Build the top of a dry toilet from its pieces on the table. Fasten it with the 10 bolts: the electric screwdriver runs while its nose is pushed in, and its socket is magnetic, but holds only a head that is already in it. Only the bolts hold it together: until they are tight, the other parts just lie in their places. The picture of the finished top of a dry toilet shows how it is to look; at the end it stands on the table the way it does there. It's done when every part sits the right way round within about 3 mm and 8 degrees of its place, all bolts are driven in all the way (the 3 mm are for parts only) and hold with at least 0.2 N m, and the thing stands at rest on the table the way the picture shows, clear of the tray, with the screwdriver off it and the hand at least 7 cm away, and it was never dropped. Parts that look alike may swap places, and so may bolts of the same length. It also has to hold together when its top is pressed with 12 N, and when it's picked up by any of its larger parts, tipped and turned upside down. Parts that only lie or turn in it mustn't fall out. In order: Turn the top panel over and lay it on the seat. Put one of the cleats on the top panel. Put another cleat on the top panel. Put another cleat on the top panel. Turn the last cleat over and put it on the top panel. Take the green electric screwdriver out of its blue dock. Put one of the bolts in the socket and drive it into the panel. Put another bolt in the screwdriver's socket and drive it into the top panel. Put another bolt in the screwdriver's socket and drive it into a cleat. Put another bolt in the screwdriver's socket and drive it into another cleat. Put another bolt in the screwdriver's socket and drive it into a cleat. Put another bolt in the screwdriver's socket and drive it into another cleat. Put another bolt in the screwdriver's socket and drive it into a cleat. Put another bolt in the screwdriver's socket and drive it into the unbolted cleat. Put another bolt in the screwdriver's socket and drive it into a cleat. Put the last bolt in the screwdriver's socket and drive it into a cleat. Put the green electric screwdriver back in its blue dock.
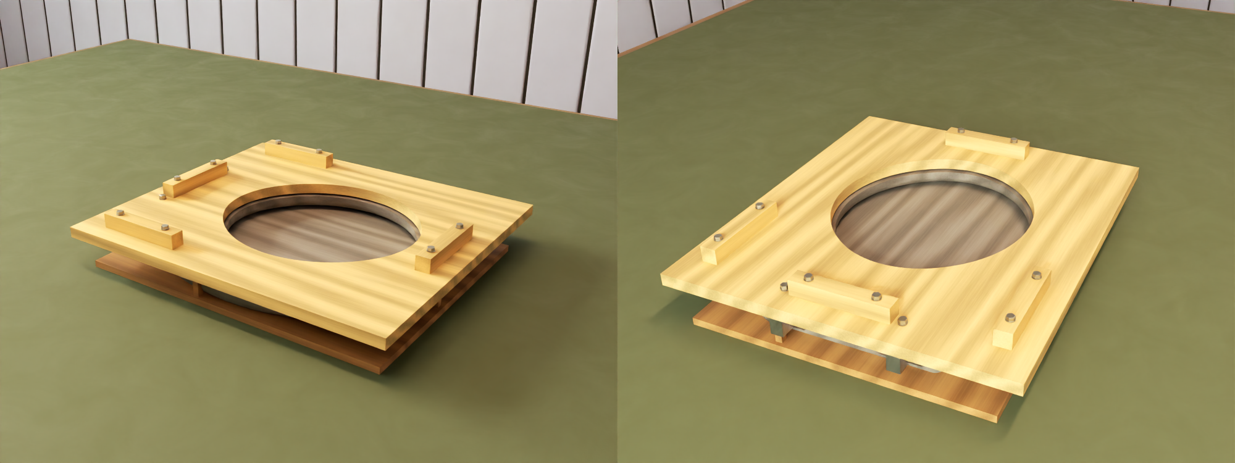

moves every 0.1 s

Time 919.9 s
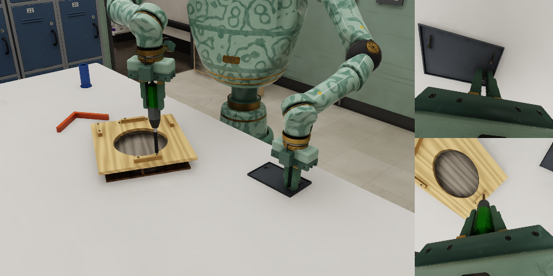C527 R465613505500600500596500473030e436557572 L555661485500600500571500429010e606586531

hold
hold
Le498503502
hold
hold
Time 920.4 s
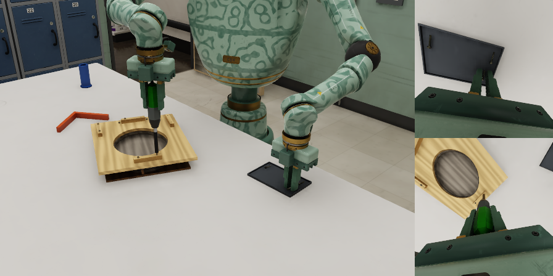C527 R465613505500600500596500473030e436557572 L555661484500600500571500429010e605587532

hold
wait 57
L500500500500500500490
hold
hold
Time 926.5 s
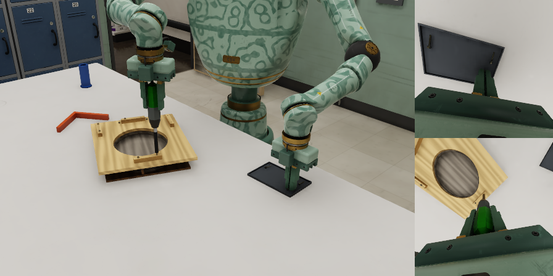C527 R465613506500600500596500473030e436557572 L555661484500600500571500429001e605587532

hold
L501498501
R500500500 L501494501
L499489502
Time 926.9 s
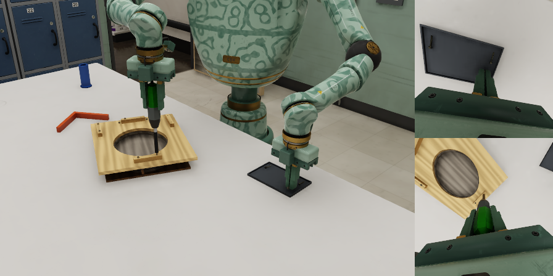C527 R465613505500600500596500473030e436557572 L555659485500600500571500429001e606587532

R500502501 L495483505499501502500
R500504501 L489479510497502504500
R500505501 L480480518494503506500
R500505500 L472484525491505509500
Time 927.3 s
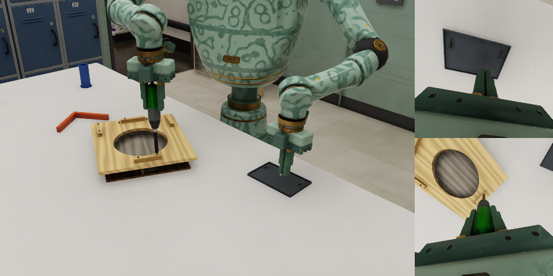C527 R465613506500600500596500473030e436557572 L549652490493600493568500427001e611585533

R500505500 L465490531489506511500
R500505501 L461493534488506512500
L458493536487506513500
L457493537486506513500
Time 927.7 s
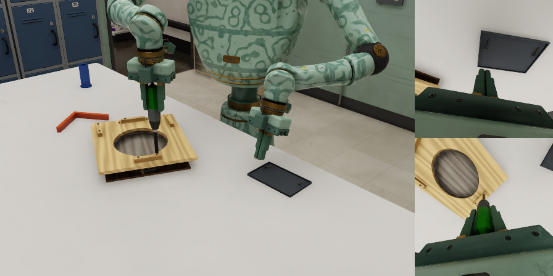C527 R465614506500600500596500473030e437558572 L533648505475594477562497421001e614590539

L458493537485506512500
L459492537485506512500
L460490537485506512500
L461490536485506511500
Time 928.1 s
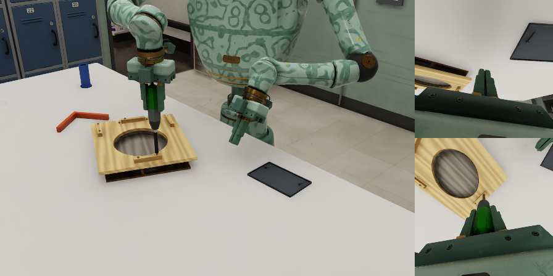C527 R465614506500600500596500473030e437558572 L516645520457582462556491418001e612598549

R500504501 L465490532486505510500
L471492527489504508500
L480494519492502506500
R500504500 L488497511495501504500
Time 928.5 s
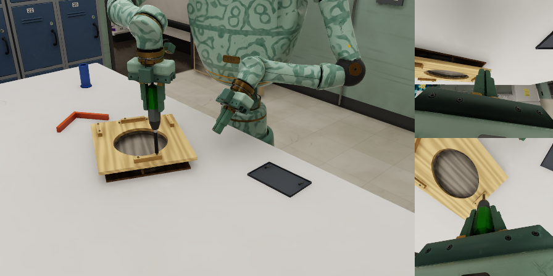C527 R465614506500600500596500473030e437558572 L506642530447571453553484417001e607605558

hold
R500504500
hold
R500505500 L500499500
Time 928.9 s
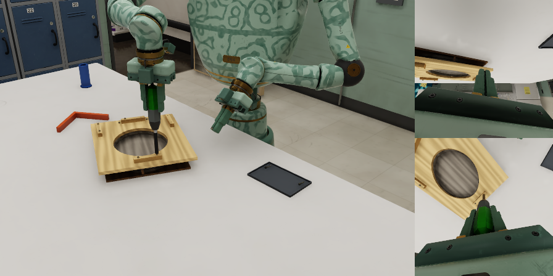C527 R465614505500600500596500473030e437558572 L505642531447570452553484417001e606606559

L500499500
hold
R500504501
hold
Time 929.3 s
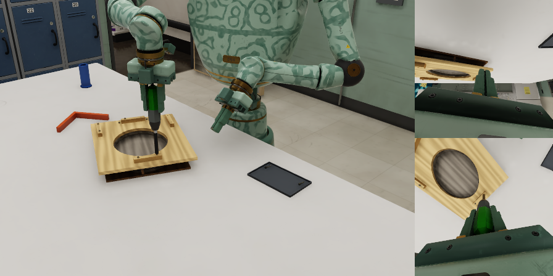C527 R465614505500600500596500473030e437558572 L505642531447570452553484417001e606606559

hold
hold
hold
hold
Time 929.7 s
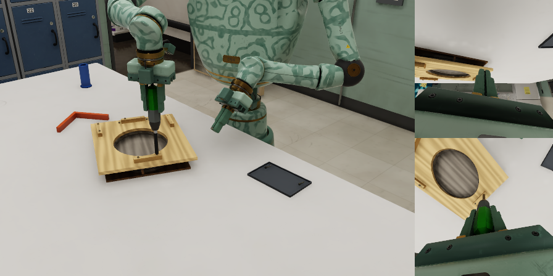C527 R465614505500600500596500473030e437558572 L505642531447570452553484417001e606606559

hold
R500505501
hold
hold
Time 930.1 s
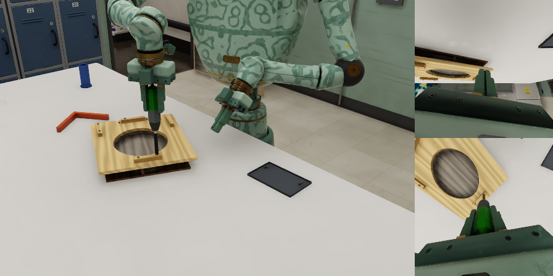C527 R465615506500600500596500473030e437558572 L505642531447570452553484417001e606606559

R500504500
hold
hold
hold
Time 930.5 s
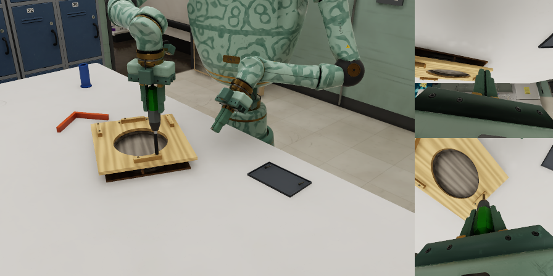C527 R465615505500600500596500473030e437558572 L505642531447570452553484417001e606606559

hold
R500504501
hold
R500505501
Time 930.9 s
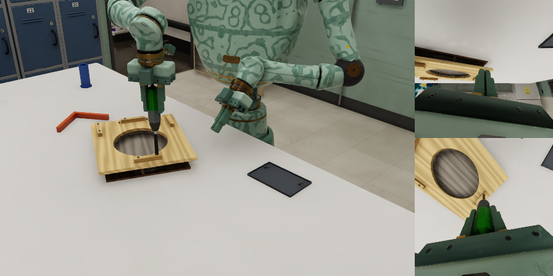C527 R465615506500600500596500473030e437558572 L505642531447570452553484417001e606606559

hold
hold
hold
hold
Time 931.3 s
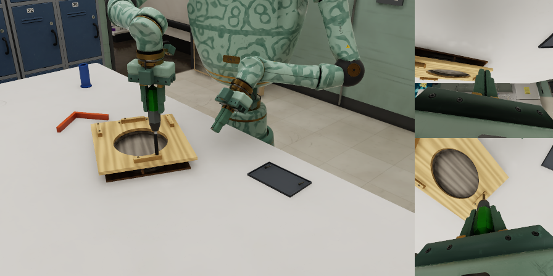C527 R465615506500600500596500473030e437558572 L505642531447570452553484417001e606606559

hold
hold
hold
hold
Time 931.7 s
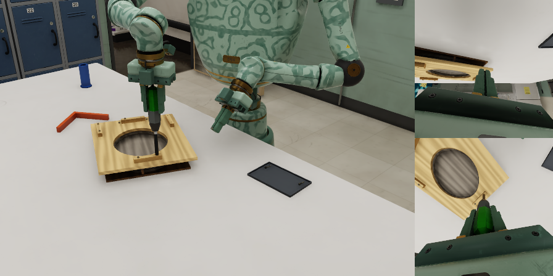C527 R465615506500600500597500474030e437558572 L505642531447570452553484417001e606606559

R500504500500501500500
hold
hold
R500504501
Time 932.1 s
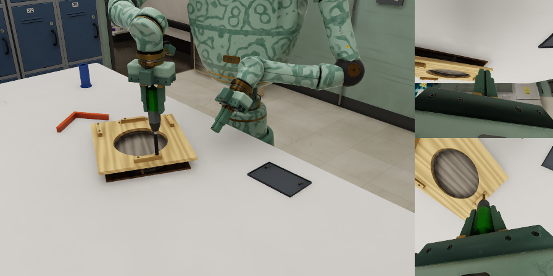C527 R465615505500600500596500474030e437558572 L505642531447570452553484417001e606606559

hold
hold
hold
hold
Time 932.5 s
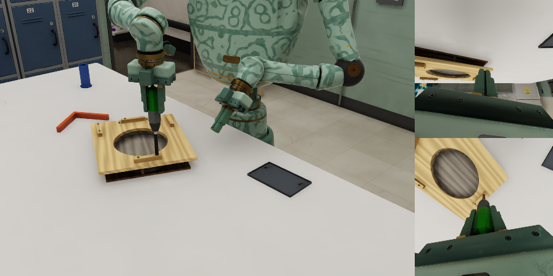C527 R465615506500600500596500473030e437558572 L505642531447570452553484417001e606606559

hold
hold
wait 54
R500502501
R500501500
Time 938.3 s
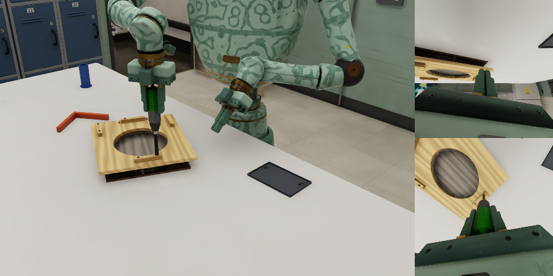C527 R465615506500600500596500473030e437558572 L505642531447570452553484417001e606606559

R500499500
R500496501
R500492501
R500486501
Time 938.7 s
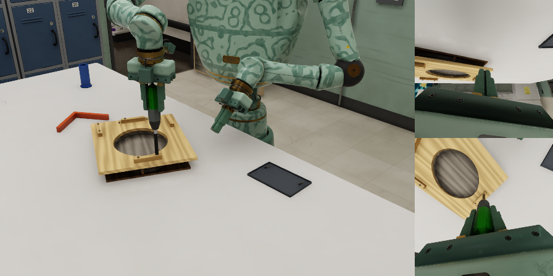C527 R465614506500600500596500474030e436558572 L505642531447570453553484417001e606606559

R500480501
R502481502501500498500
R504485504502500495500
R506490506503500491500
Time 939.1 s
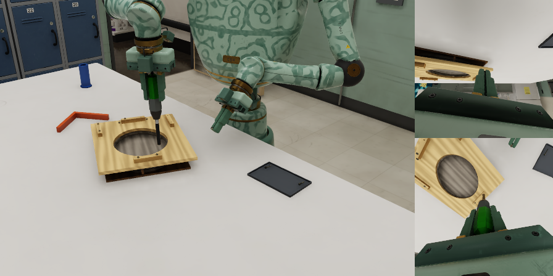C527 R466606507505600502596496473030e435554572 L505642531447570453553484417001e606606559

R509496509505500488500
R511501511506500486500
R512503512506500484500
R512503513506500483500
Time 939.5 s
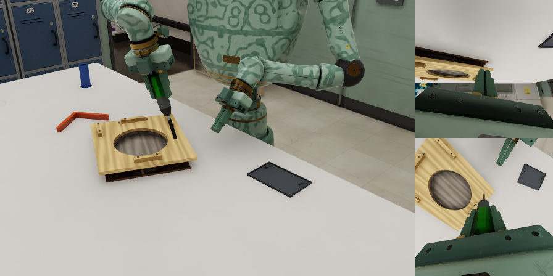C527 R470607510523597509594480473030e433556574 L505642531447570453553484417001e606606559

R511502513507500483500
R512501513507500484500
R512500512507500484500
R511501512506500485500
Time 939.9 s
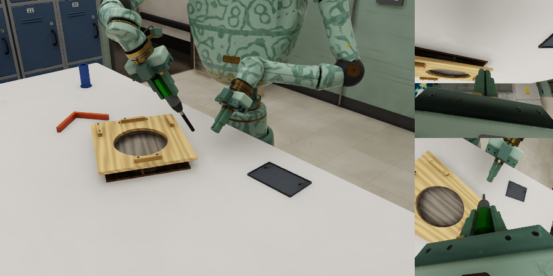C527 R475607515545588517587461470030e432561576 L505642531447570453553484417001e606606559

R511502511505500486500
R511505510504500489500
R511507508503500493500
R509507506502500496500
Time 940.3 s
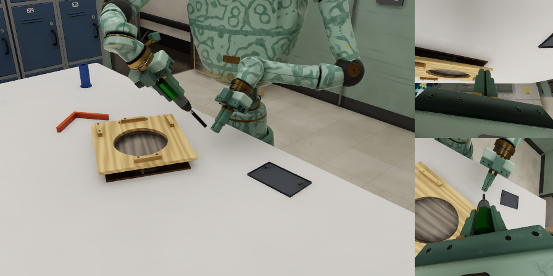C527 R480610519559578522580450467030e432565578 L505642531447570453553484417001e606606559

R507505504
R504503502
R502501501
hold
hold
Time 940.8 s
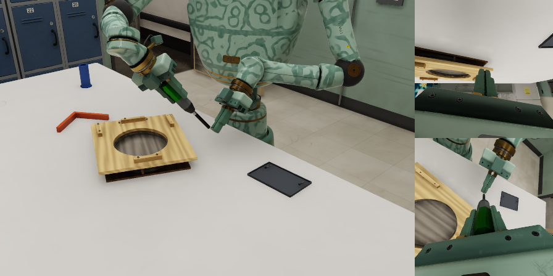C527 R482612520559577523579449467030e433567579 L505642531447570453553484417001e606606559

hold
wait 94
R502499504
R503499507
R503500507
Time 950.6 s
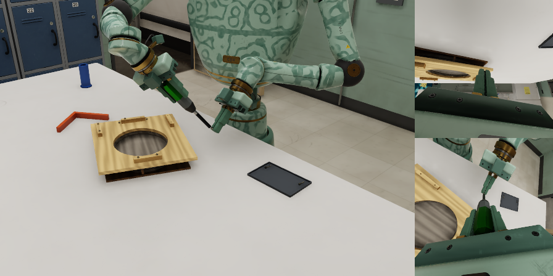C527 R482612522559577523579449467030e432568579 L505642531447570453553484417001e606606559

R503501504
R503502501
R503501501
R502501501
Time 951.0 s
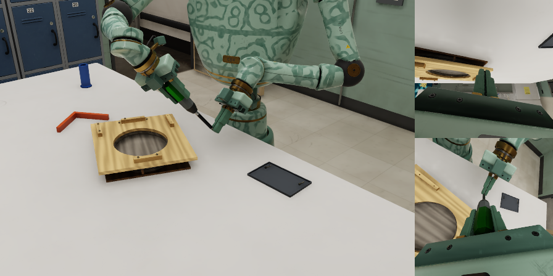C527 R483613522559577523579449467030e432568580 L505642531447570453553484417001e606606559

R502500501
R501500501
hold
R501499501500500499500
hold
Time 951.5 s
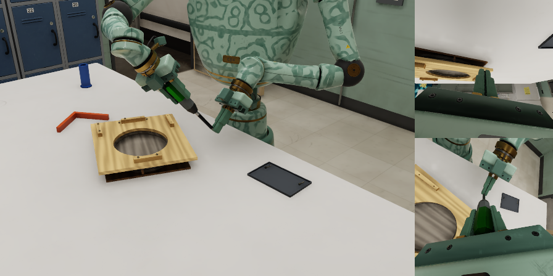C527 R484613522559577523579449467030e432569580 L505642531447570453553484417001e606606559

Re498495499
hold
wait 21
R501500501
R502502501
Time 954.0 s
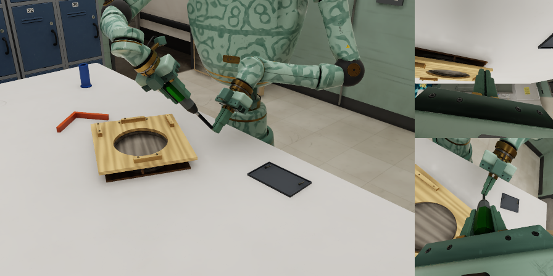C527 R484613522559577523579449467030e432567580 L505642531447570453553484417001e607606559

R504503502
R505504502
R505504502 L499497500
R504504502
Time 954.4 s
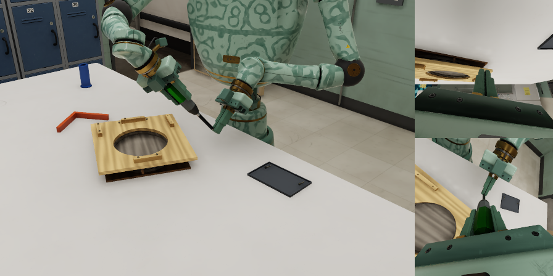C527 R484614522559577523579449467030e432568580 L506643531447571453553484417001e607606559

hold
R502501502
R501500501
R500499501
